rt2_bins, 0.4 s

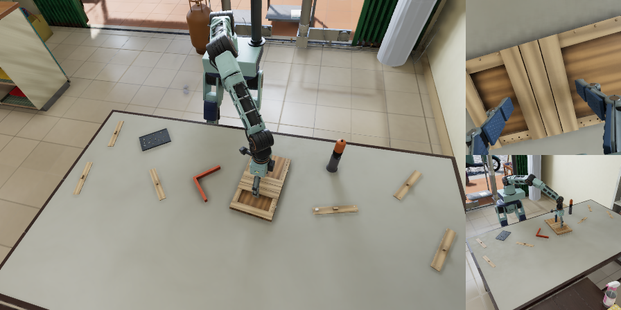R 610 292 32, 0 0 -100, -99 12 0, 112. Base. Camera 1197 402 1025, -57 -21 -80, -25 97 -8

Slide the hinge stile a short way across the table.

0 128 128 126 128 128 128 107 128 128 128
